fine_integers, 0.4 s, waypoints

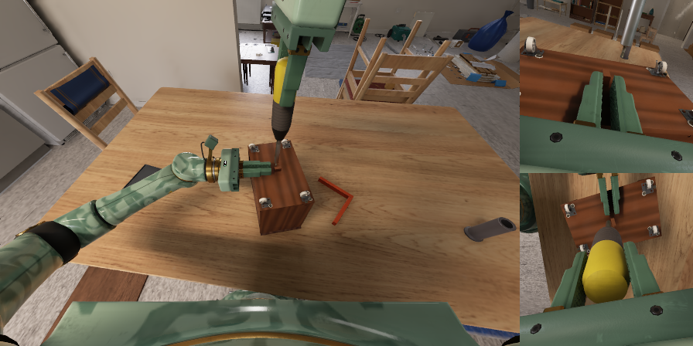R 428 -39 414, -1 9 -100, 99 13 0, 37. L 438 -18 194, 4 -100 -2, -100 -4 0, 10. Base. Head 0 54. Camera 157 0 561, 59 0 -81, 0 -100 0
42834,-3875,41433,-20249,-23147,-968,3699,43838,-1784,19382,12576,-12045,12290,1023,0,0,0,4,9412

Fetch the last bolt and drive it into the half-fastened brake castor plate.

37925,-11141,41216,-20191,-23075,-883,0,43881,-1777,19236,12600,-12038,12278,1036,-14,6,0,2,9394
